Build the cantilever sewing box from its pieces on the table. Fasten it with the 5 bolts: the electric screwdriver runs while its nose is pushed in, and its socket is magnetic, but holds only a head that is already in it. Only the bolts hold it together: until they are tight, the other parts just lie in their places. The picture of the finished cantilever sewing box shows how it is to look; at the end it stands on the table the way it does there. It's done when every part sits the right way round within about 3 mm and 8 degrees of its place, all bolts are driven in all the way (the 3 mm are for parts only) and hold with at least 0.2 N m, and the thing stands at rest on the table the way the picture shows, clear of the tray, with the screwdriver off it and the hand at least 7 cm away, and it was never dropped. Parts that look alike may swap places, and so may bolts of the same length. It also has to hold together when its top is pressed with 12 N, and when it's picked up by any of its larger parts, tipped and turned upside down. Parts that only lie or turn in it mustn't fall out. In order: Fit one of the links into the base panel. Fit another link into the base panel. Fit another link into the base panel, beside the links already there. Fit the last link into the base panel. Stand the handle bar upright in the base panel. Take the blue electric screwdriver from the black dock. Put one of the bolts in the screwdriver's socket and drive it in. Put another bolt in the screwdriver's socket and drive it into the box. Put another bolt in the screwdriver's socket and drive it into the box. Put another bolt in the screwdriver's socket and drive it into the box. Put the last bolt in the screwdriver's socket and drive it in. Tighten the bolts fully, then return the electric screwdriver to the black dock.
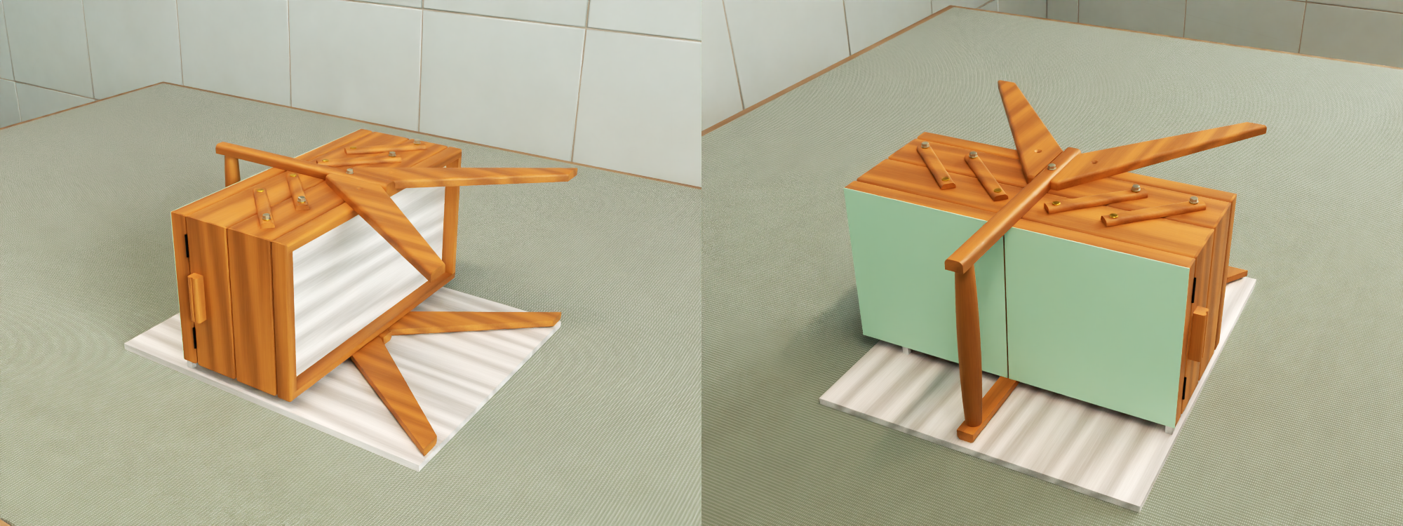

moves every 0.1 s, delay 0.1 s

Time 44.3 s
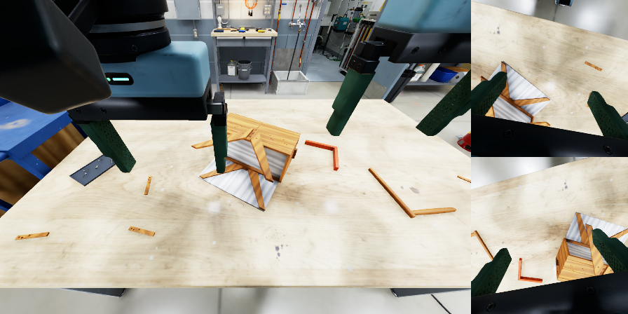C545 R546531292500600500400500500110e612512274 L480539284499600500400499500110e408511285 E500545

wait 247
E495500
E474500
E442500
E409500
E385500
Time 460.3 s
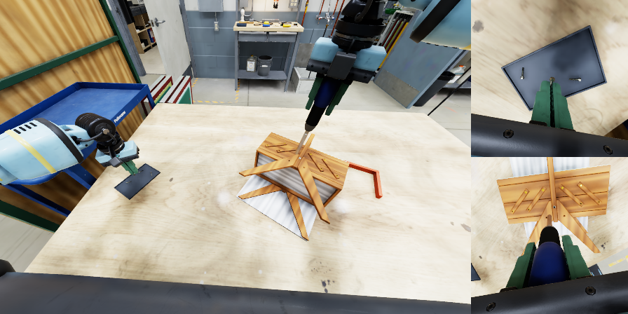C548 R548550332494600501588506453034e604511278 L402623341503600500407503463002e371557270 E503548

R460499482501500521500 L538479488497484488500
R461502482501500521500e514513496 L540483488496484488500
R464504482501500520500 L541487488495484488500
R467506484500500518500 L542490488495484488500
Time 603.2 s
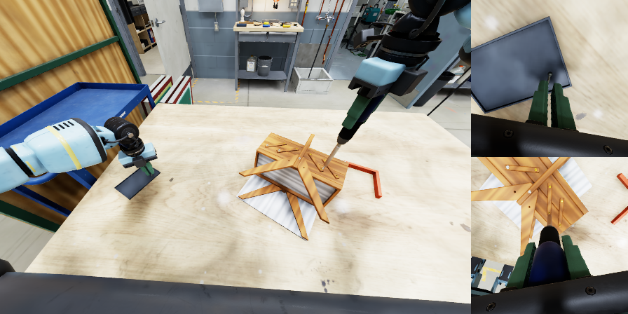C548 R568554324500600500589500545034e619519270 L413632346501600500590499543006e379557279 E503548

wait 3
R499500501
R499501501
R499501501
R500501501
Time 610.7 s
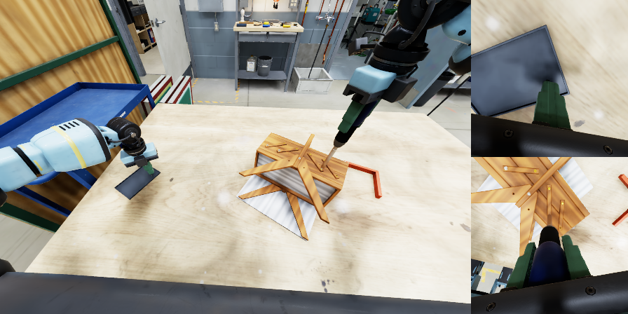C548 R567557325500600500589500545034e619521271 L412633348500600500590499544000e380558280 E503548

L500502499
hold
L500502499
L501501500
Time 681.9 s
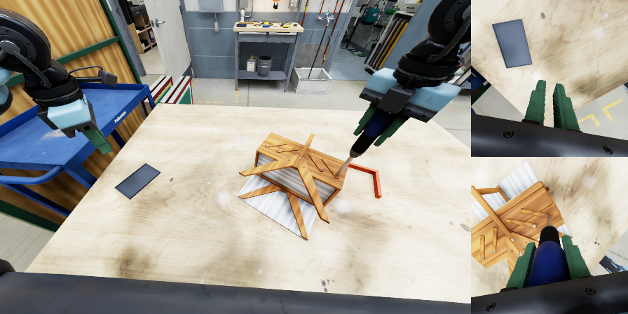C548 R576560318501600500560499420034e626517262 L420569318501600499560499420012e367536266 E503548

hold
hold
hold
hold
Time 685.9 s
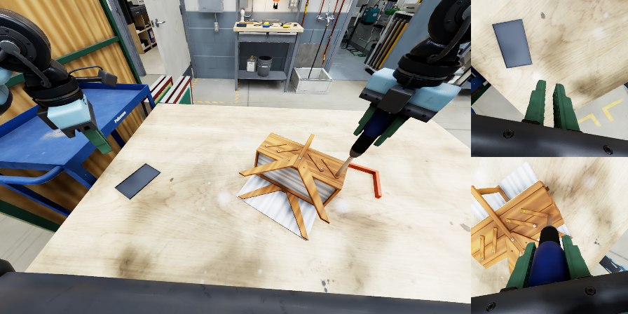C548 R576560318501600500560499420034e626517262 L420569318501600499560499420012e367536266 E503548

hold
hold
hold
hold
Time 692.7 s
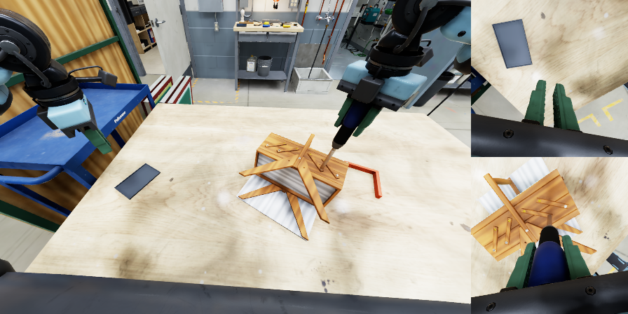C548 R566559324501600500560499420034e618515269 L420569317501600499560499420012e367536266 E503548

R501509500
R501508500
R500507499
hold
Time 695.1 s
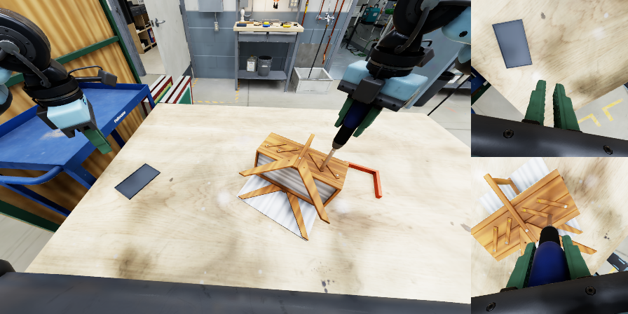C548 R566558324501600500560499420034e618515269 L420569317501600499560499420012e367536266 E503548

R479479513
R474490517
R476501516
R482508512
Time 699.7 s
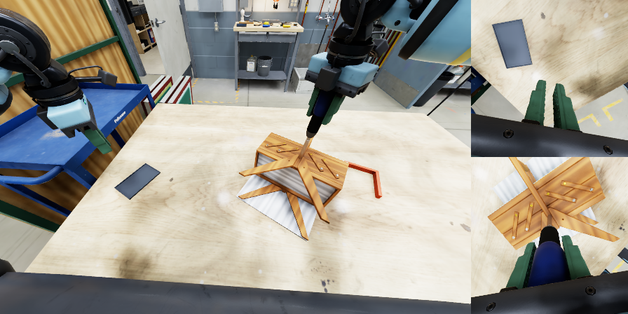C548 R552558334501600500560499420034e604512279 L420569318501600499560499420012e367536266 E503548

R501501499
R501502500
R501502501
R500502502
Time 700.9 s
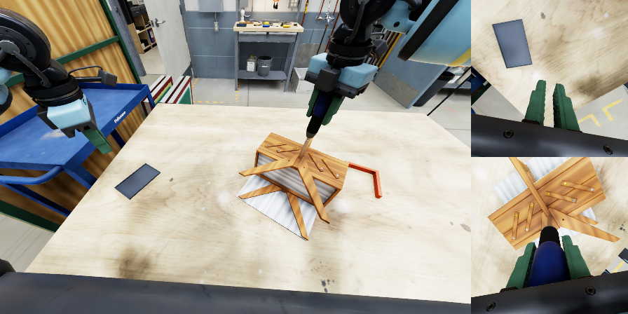C548 R552558334501600500560499420034e604513279 L420569318501600499560499420012e367536266 E503548

hold
R500509500
hold
hold
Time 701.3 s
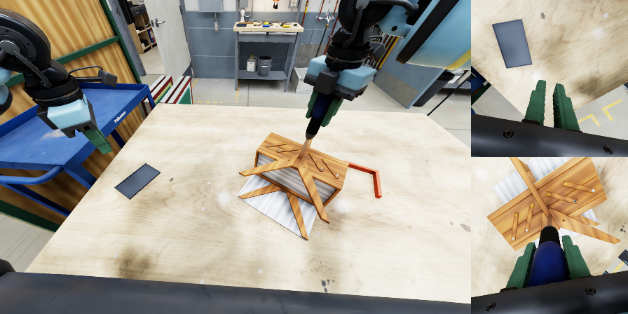C548 R552559334501600500560499420034e605513280 L420569318501600499560499420012e367536266 E503548

hold
hold
hold
hold
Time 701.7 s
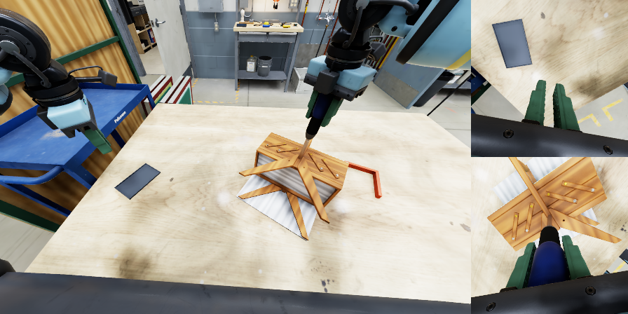C548 R552559334501600500560500420034e605513280 L420569318501600499560499420012e367536266 E503548

hold
hold
hold
hold
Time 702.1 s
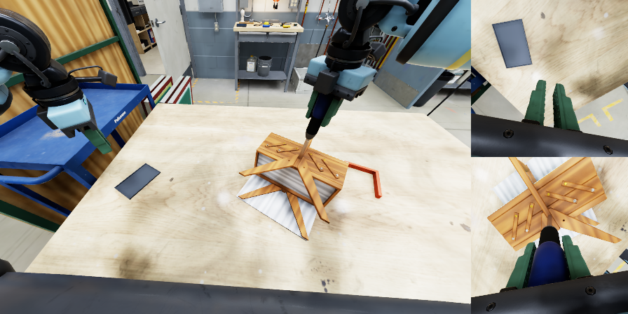C548 R552559334501600500560500420034e605513280 L420569318501600499560499420012e367536266 E503548

hold
hold
hold
hold
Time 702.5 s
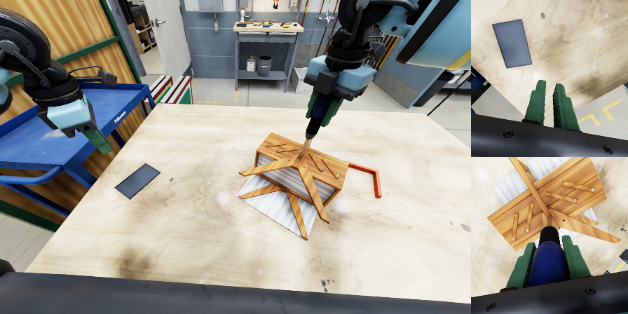C548 R552559334501600500560500420034e605513280 L420569318501600499560499420012e367536266 E503548

hold
hold
hold
hold
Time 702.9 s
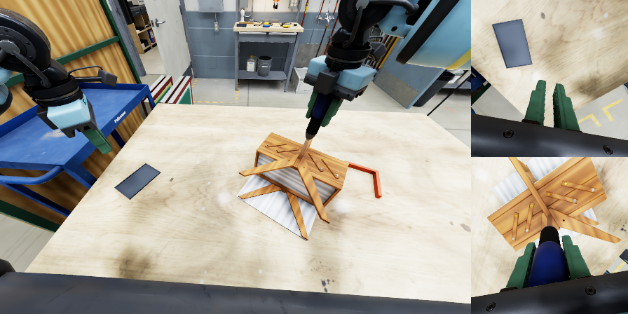C548 R552559334501600500560500420034e605513280 L420569318501600499560499420012e367536266 E503548

hold
hold
hold
hold
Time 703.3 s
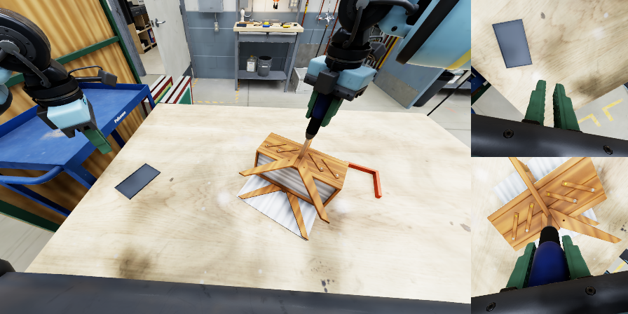C548 R552559334501600500560500420034e605513280 L420569318501600499560499420012e367536266 E503548

hold
hold
hold
hold
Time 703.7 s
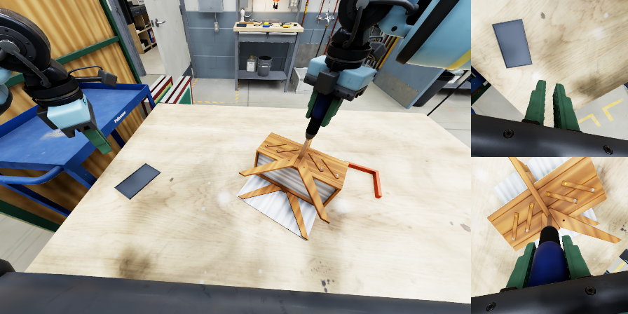C548 R552559334501600500560500420034e605513280 L420569318501600499560499420012e367536266 E503548

hold
hold
hold
hold
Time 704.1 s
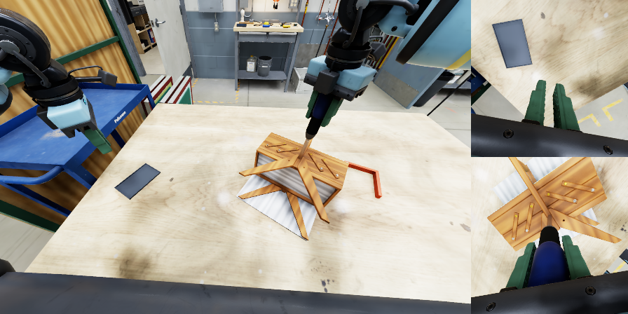C548 R552559334501600500560500420034e605513280 L420569318501600499560499420012e367536266 E503548

hold
hold
hold
hold
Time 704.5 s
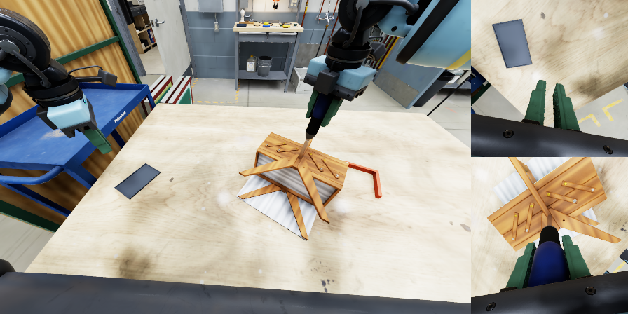C548 R552559334501600500560500420034e605513280 L420569318501600499560499420012e367536266 E503548

hold
hold
hold
hold
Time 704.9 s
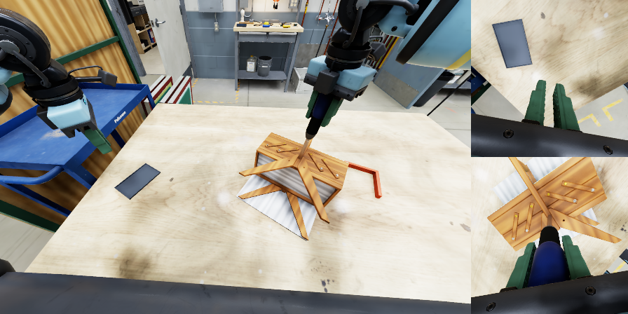C548 R552559334501600500560500420034e605513280 L420569318501600499560499420012e367536266 E503548

hold
hold
hold
hold
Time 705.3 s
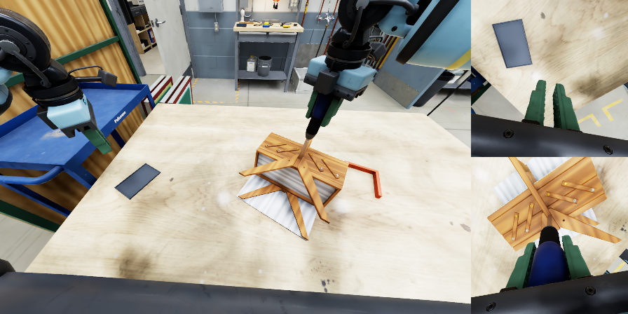C548 R552559334501600500560500420034e605513280 L420569318501600499560499420012e367536266 E503548

hold
hold
hold
hold
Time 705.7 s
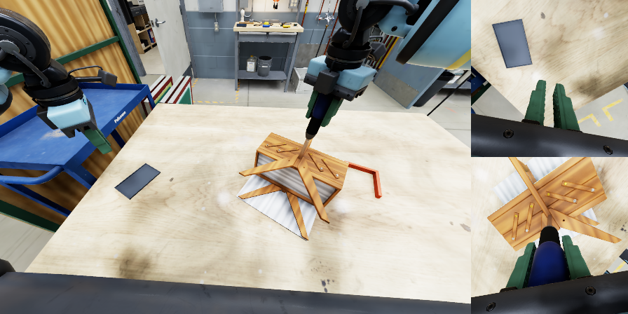C548 R552559334501600500560500420034e605513280 L420569318501600499560499420012e367536266 E503548

hold
hold
hold
hold
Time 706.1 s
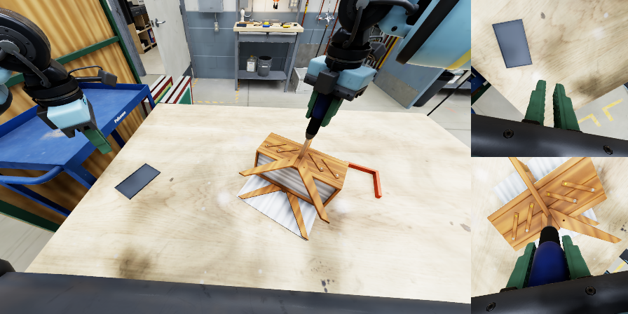C548 R552559334501600500560500420034e605513280 L420569318501600499560499420012e367536266 E503548

hold
hold
hold
hold
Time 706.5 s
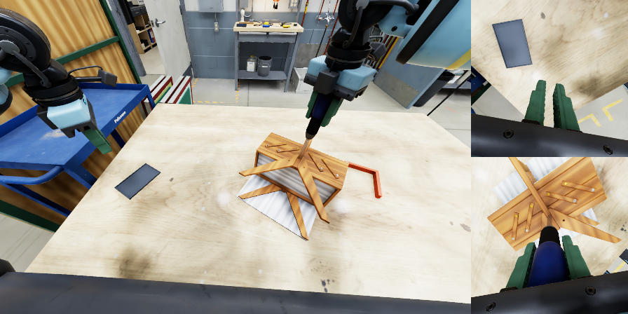C548 R552559334501600500560500420034e605513280 L420569318501600499560499420012e367536266 E503548

hold
hold
hold
hold
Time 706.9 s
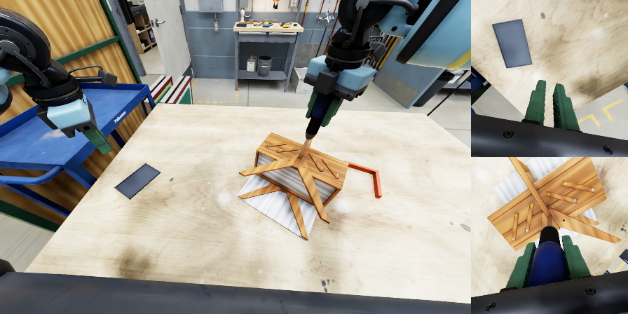C548 R552559334501600500560500420034e605513280 L420569318501600499560499420012e367536266 E503548

hold
hold
hold
hold
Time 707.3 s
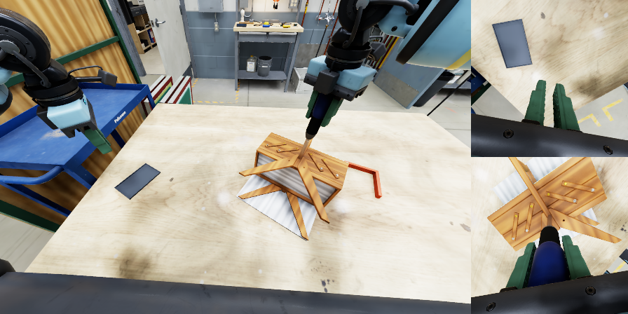C548 R552559334501600500560500420034e605513280 L420569318501600499560499420012e367536266 E503548

hold
hold
hold
hold
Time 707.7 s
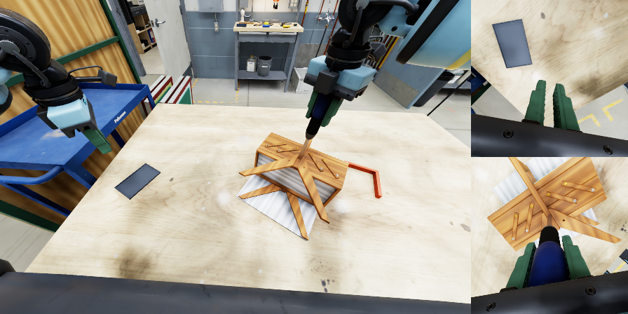C548 R552559334501600500560500420034e605513280 L420569318501600499560499420012e367536266 E503548

hold
hold
hold
hold
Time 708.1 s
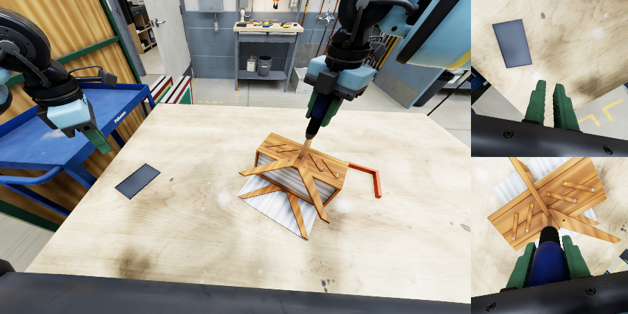C548 R552559334501600500560500420034e605513280 L420569318501600499560499420012e367536266 E503548

hold
hold
R500504500
R500496499
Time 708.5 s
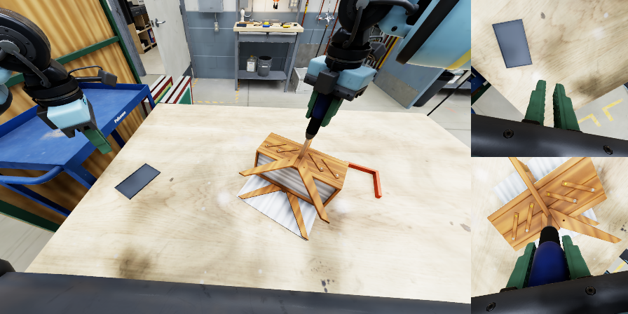C548 R552559334501600500560500420034e605513280 L420569318501600499560499420012e367536266 E503548

R497488501
R489481506
R480478512
R473487517
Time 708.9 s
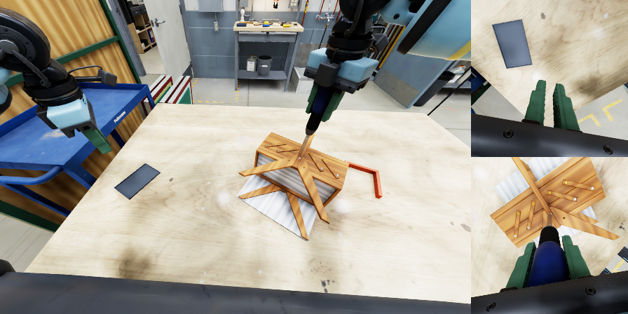C548 R550554335501600500560499420034e602511280 L420569317501600499560499420012e367536266 E503548

R473499518
R479508514
R487512509500500500500
R494511505
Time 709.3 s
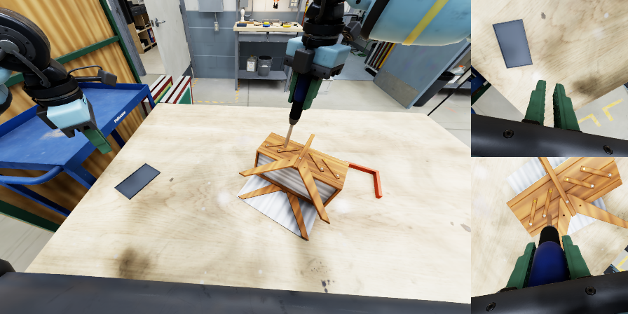C548 R539554342501600500560499420034e588512286 L420569317501600499560499420012e367536266 E503548

R499508502
R500504501
hold
hold
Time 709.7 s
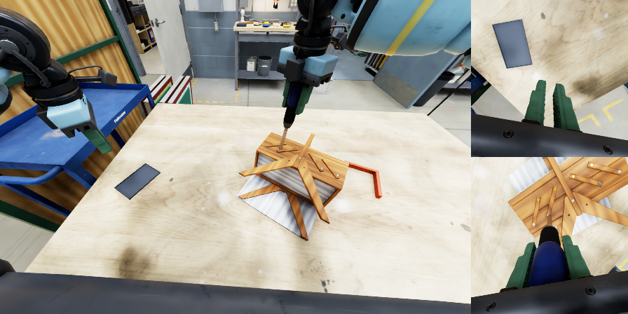C548 R538557343501600500560499420034e588513287 L420569317501600499560499420012e367536266 E503548

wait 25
R500500500
R499503501
R499504502
R499502501
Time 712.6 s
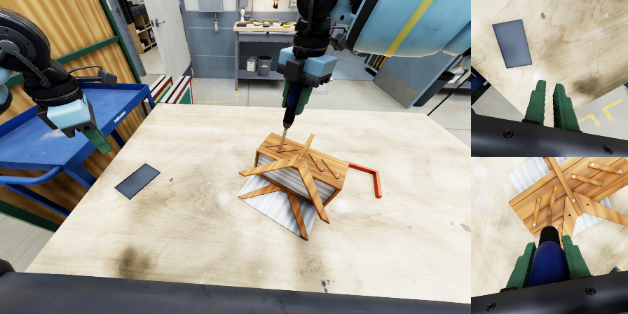C548 R538558344501600500560499420034e588513287 L420569317501600499560499420012e367536266 E503548

R499501500
hold
hold
R499501500
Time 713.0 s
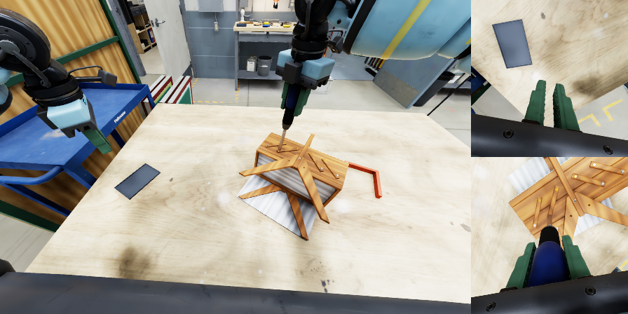C548 R537559344501600500560499420034e588514288 L420569317501600499560499420012e367536266 E503548

hold
R500501499
hold
hold
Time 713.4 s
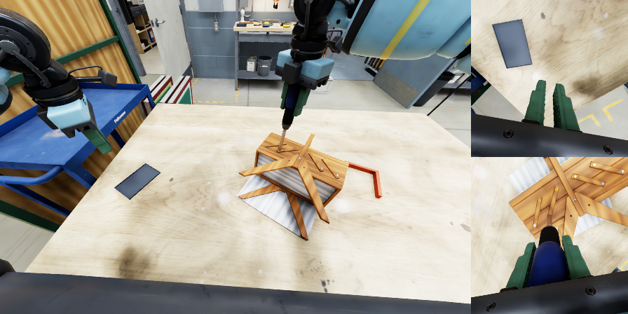C548 R537559344502600500560499420034e588513288 L420569317501600499560499420012e367536266 E503548

R501501500
hold
R501501501
R500501501
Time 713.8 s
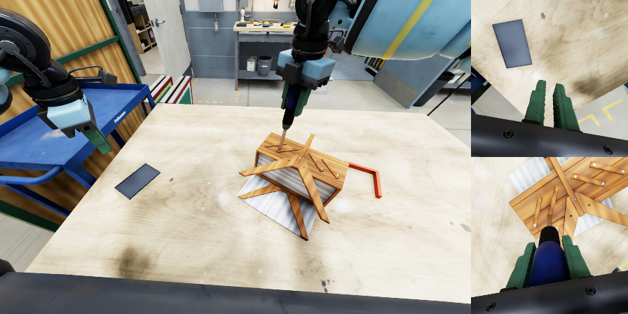C548 R537559344501600500560499420034e588514288 L420569317501600499560499420012e367536266 E503548

R499501501
R498501500
R499502499
R500502499
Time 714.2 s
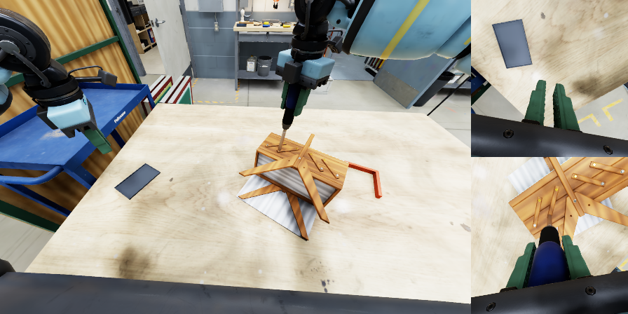C548 R537559344502600499560499420034e587514288 L420569317501600499560499420012e367536266 E503548

R501504500
R501508500
R500509500
R500507501
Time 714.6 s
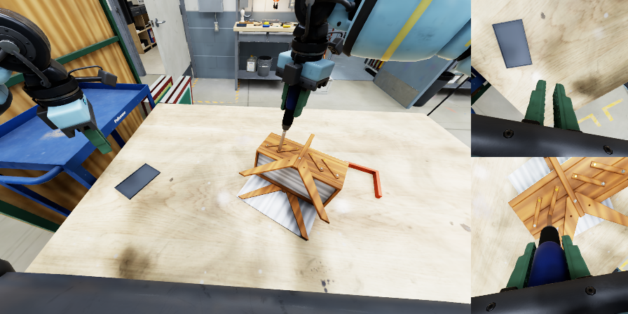C548 R537560344501600500560499420034e588514288 L420569318501600499560499420012e367536266 E503548

hold
hold
hold
hold
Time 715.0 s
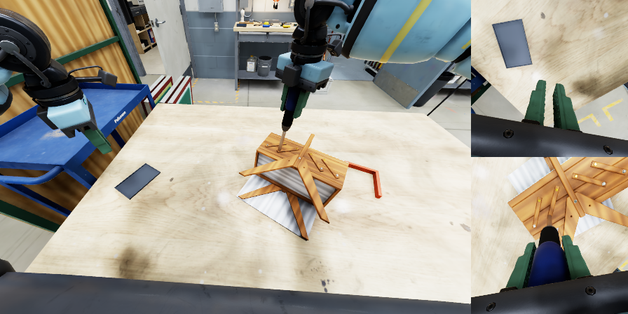C548 R537560344501600500560499420034e588514288 L420569318501600499560499420012e367536266 E503548

hold
hold
hold
hold
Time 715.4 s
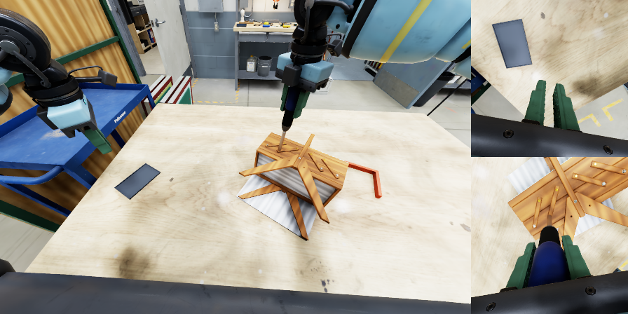C548 R537560344501600500560499420034e588514288 L420569318501600499560499420012e367536266 E503548

hold
hold
hold
hold
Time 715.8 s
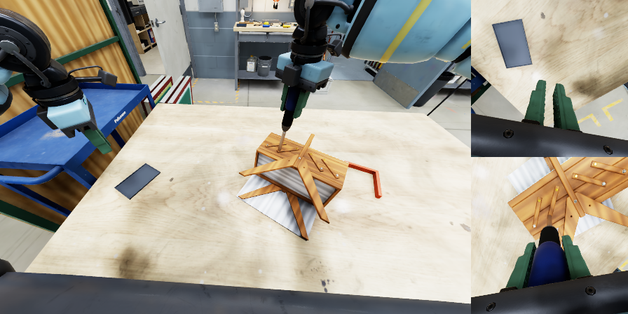C548 R537560344501600500560499420034e588514288 L420569318501600499560499420012e367536266 E503548

hold
hold
hold
hold
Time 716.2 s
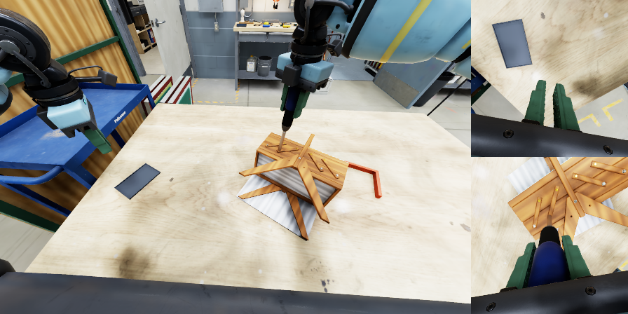C548 R537560344501600500560499420034e588514288 L420569318501600499560499420012e367536266 E503548

hold
hold
R500501501
R500493501
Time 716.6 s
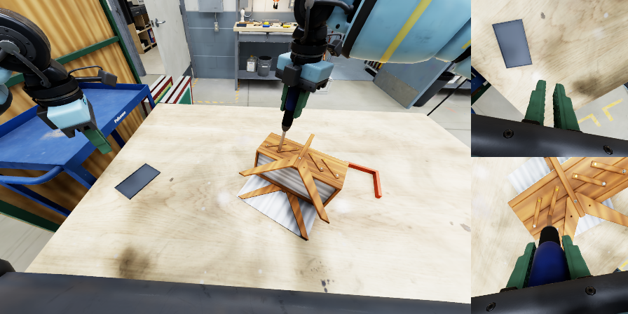C548 R537560344501600500560499420034e588514288 L420569318501600499560499420012e367536266 E503548

R496486503
R489481507
R483484511
R480496512
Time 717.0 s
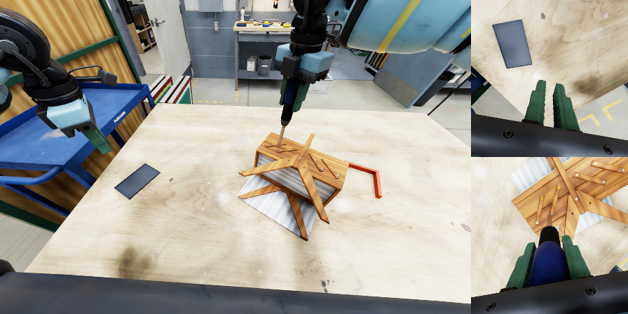C548 R535555346501600499560499420034e584512288 L420569317501600499560499420012e367536266 E503548

R484505511
R491508507
R497507503
hold
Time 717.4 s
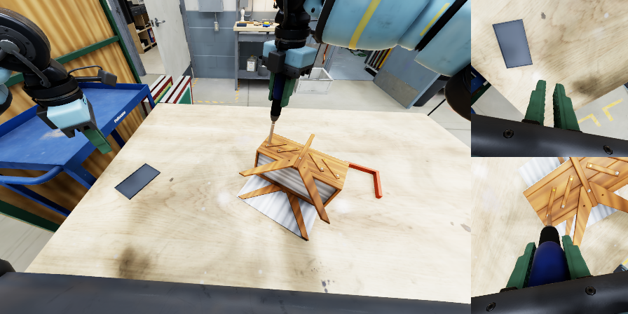C548 R529556350501600499560499420034e575514291 L420569317501600499560499420012e367536266 E503548

hold
hold
hold
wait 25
R499501500
